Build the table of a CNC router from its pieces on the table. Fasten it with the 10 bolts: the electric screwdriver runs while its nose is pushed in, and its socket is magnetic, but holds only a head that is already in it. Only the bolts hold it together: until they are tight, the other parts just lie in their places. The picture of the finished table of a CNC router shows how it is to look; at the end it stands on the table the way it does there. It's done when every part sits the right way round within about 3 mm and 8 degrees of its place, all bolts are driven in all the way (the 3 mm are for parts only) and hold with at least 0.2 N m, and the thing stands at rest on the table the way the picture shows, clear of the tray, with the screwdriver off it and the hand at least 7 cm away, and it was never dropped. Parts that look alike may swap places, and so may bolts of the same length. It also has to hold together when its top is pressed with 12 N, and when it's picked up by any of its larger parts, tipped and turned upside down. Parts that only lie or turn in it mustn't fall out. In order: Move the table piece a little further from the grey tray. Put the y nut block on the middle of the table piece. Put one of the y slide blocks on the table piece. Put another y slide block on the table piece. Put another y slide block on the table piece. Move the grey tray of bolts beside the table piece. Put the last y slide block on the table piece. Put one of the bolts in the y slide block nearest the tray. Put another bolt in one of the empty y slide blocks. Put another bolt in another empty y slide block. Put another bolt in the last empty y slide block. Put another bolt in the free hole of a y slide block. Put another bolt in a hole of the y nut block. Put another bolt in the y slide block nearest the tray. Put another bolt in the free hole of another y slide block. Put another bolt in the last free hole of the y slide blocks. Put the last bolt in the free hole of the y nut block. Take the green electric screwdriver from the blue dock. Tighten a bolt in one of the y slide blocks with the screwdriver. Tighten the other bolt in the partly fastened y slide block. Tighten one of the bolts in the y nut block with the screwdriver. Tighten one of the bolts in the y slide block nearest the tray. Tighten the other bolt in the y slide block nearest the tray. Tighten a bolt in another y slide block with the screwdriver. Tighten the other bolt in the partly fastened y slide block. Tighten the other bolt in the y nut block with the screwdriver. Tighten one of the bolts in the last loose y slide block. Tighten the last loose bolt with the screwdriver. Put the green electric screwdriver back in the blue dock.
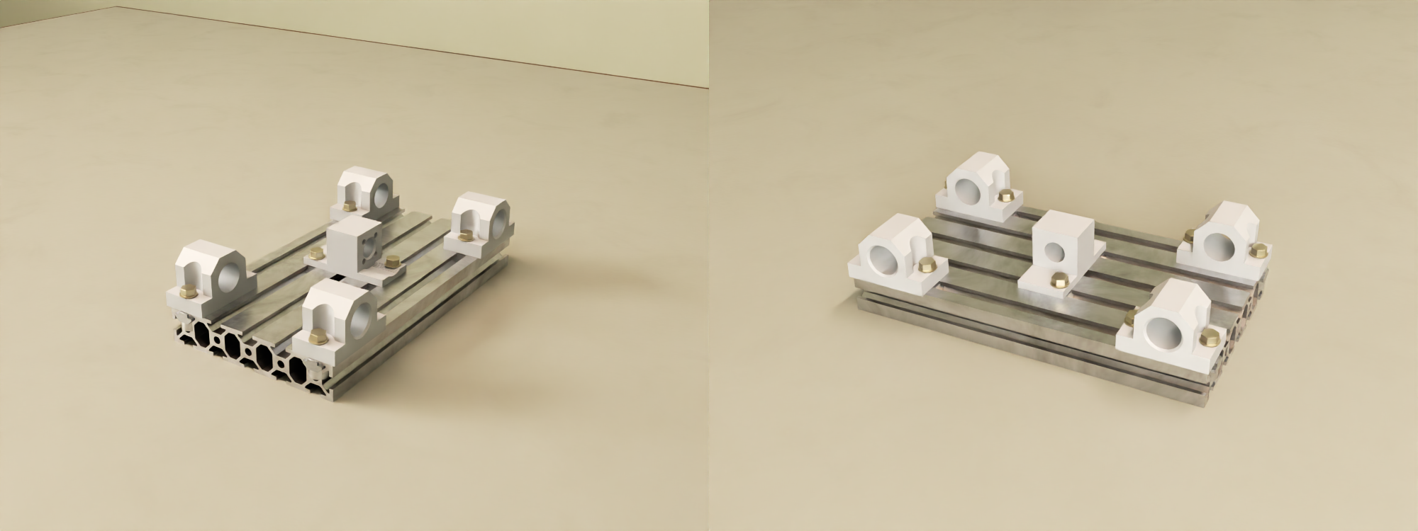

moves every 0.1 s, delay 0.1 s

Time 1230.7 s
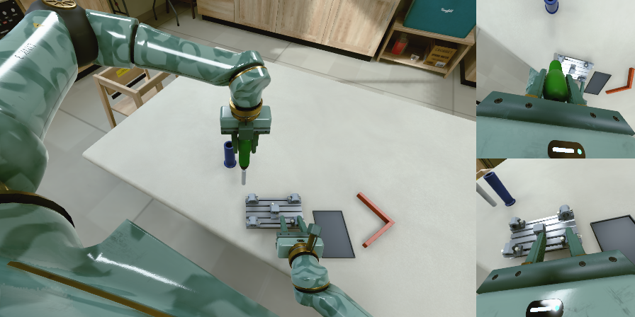C552 R539667323501546589600499500039e579609222 L505619349500600500600500500036e436541340

hold
hold
hold
hold
hold
hold
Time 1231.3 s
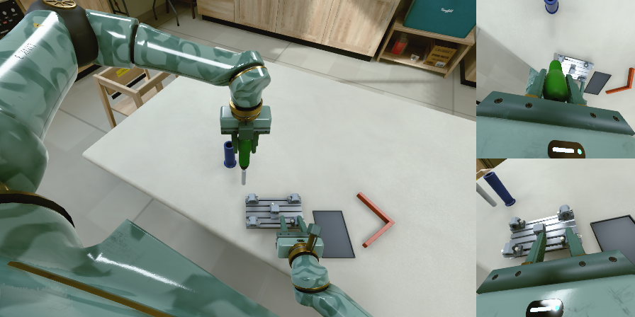C552 R539667323501546589600499500039e579609222 L505619349500600500600500500036e436541340

hold
hold
hold
hold
hold
hold
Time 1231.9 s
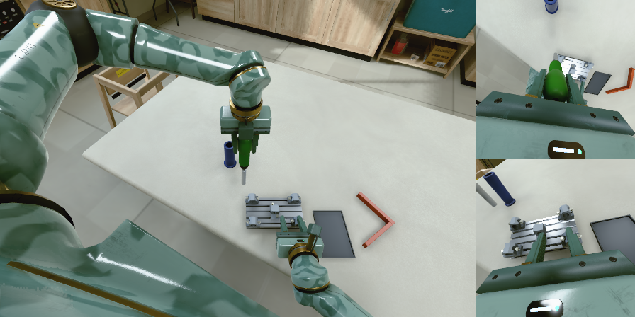C552 R539667323501546589600499500039e579609222 L505619349500600500600500500036e436541340

hold
hold
hold
hold
hold
hold
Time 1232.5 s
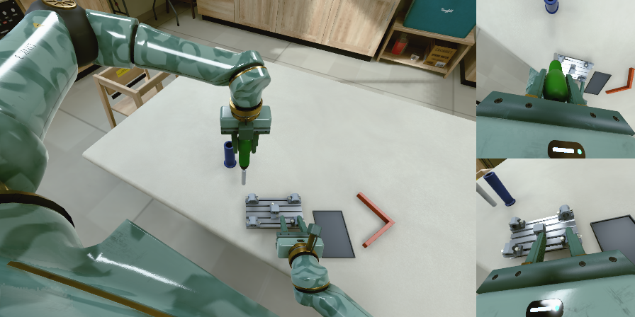C552 R539667323501546589600499500039e579609222 L505619349500600500600500500036e436541340

hold
hold
hold
hold
hold
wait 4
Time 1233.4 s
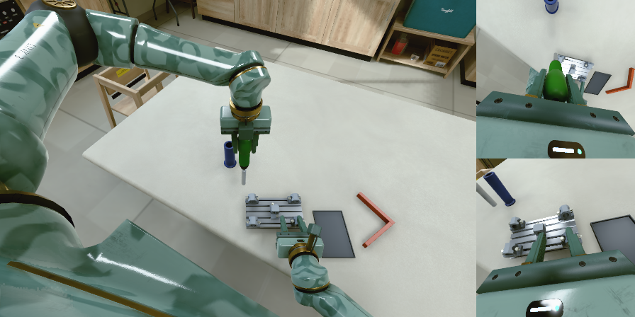C552 R539667323501546589600499500039e579609222 L505619349500600500600500500036e436541340

hold
hold
hold
hold
hold
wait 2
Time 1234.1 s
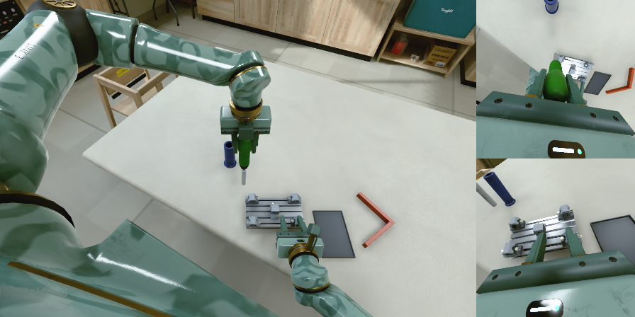C552 R539667323501546589600499500039e579609222 L505619349500600500600500500036e436541340

hold
hold
hold
hold
hold
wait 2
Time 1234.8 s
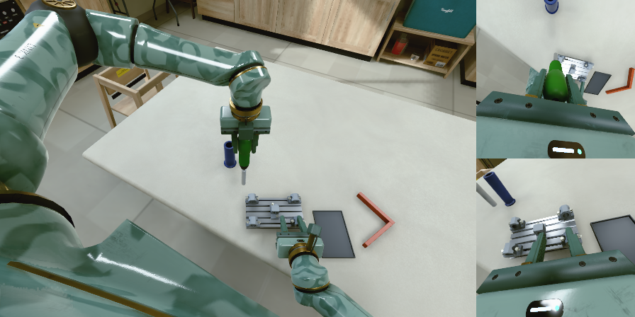C552 R539667323501546589600499500039e579609222 L505619349500600500600500500036e436541340

hold
hold
hold
hold
hold
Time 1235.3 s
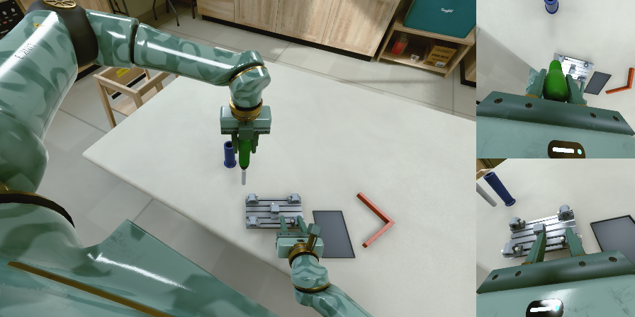C552 R539667323501546589600499500039e579609222 L505619349500600500600500500036e436541340

hold
hold
hold
hold
hold
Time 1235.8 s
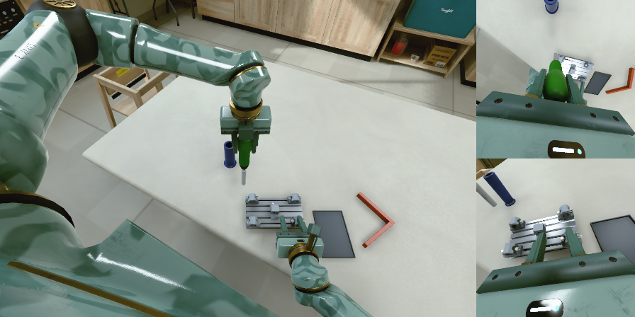C552 R539667323501546589600499500039e579609222 L505619349500600500600500500036e436541340

hold
hold
hold
hold
hold
hold
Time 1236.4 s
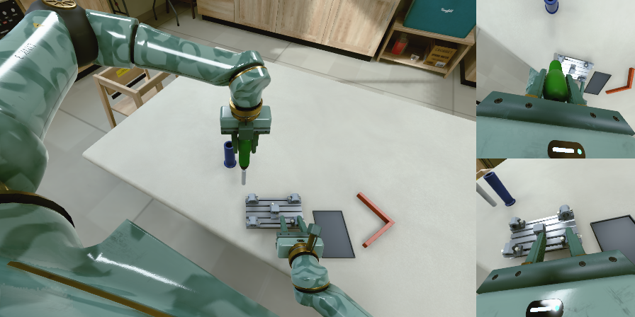C552 R539667323501546589600499500039e579609222 L505619349500600500600500500036e436541340

hold
hold
hold
hold
hold
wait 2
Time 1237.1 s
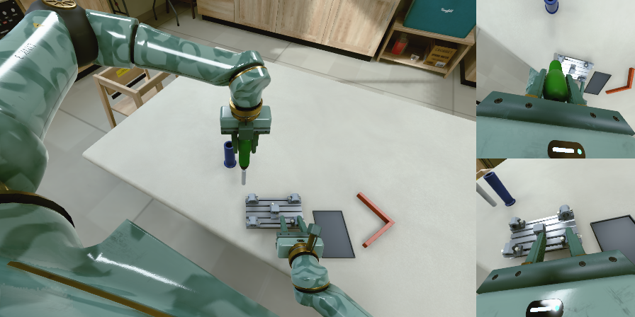C552 R539667323501546589600499500039e579609222 L505619349500600500600500500036e436541340

hold
hold
hold
hold
hold
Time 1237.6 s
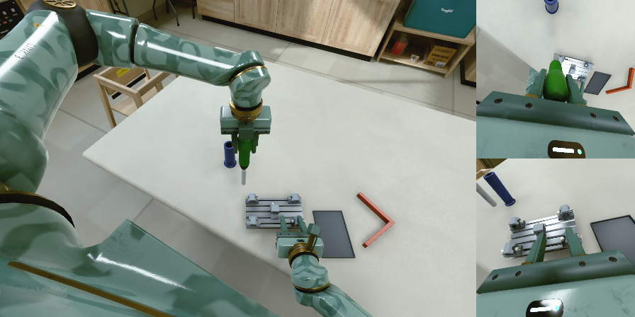C552 R539667323501546589600499500039e579609222 L505619349500600500600500500036e436541340

hold
hold
hold
hold
hold
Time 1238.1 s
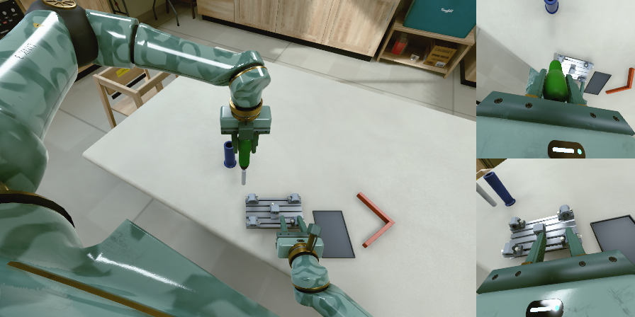C552 R539667323501546589600499500039e579609222 L505619349500600500600500500036e436541340

hold
hold
hold
hold
hold
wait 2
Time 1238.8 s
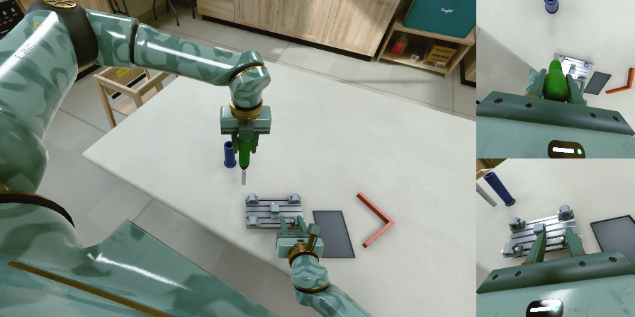C552 R539667323501546589600499500039e579609222 L505619349500600500600500500036e436541340

hold
hold
hold
hold
hold
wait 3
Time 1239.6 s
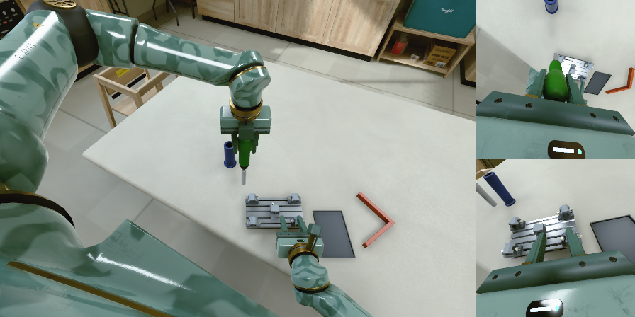C552 R539667323501546589600499500039e579609222 L505619349500600500600500500036e436541340

hold
hold
hold
hold
hold
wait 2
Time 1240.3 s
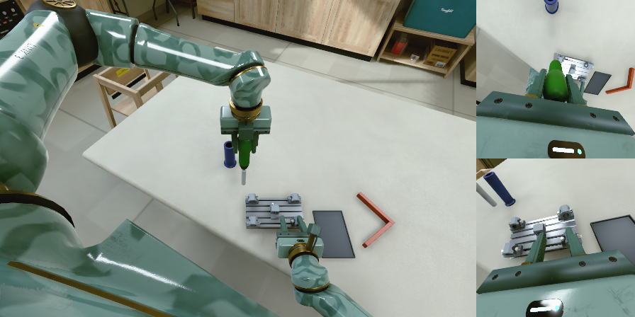C552 R539667323501546589600499500039e579609222 L505619349500600500600500500036e436541340

hold
hold
hold
hold
hold
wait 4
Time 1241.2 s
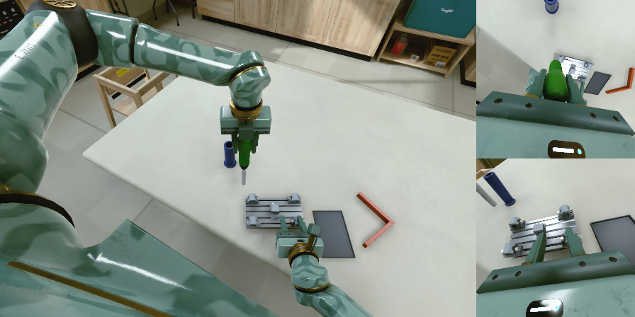C552 R539667323501546589600499500039e579609222 L505619349500600500600500500036e436541340

hold
hold
hold
hold
hold
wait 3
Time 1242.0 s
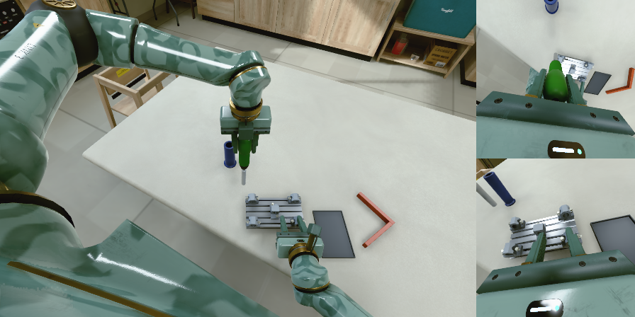C552 R539667323501546589600499500039e579609222 L505619349500600500600500500036e436541340

hold
hold
hold
hold
hold
hold
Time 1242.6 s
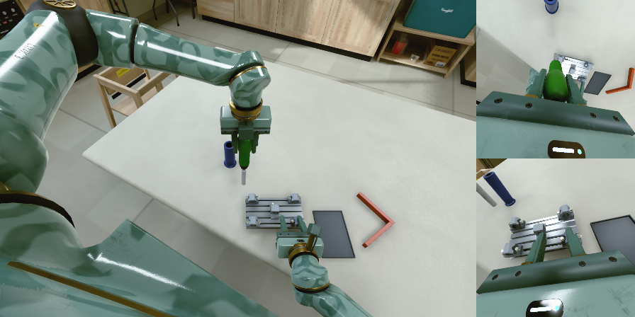C552 R539667323501546589600499500039e579609222 L505619349500600500600500500036e436541340

hold
hold
hold
hold
hold
hold
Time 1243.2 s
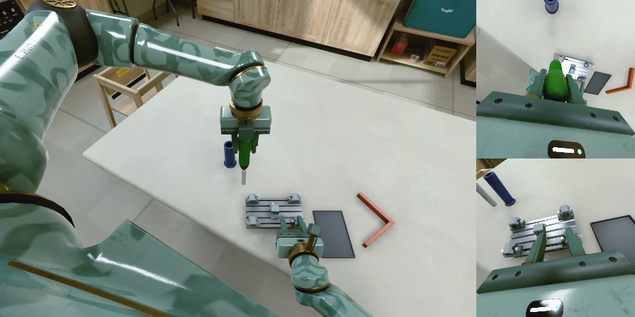C552 R539667323501546589600499500039e579609222 L505619349500600500600500500036e436541340

hold
hold
hold
hold
hold
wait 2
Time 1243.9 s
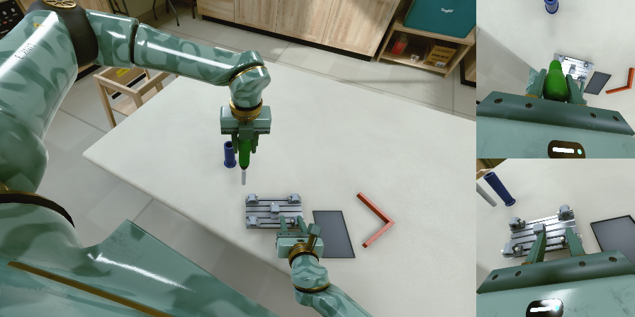C552 R539667323501546589600499500039e579609222 L505619349500600500600500500036e436541340

hold
hold
hold
hold
hold
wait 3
